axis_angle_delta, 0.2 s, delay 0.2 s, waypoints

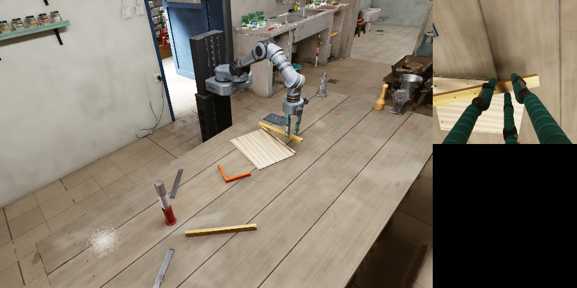R 656 -106 853, 0 1 -100, 86 51 0, 37. Base. Camera 1298 -1133 1657, -64 50 -58, 67 73 -10

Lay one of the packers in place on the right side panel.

position: -0.7 -2.5 0.1; rotation: -0.02 0.03 -1.00 12.0; gripper: 2.8
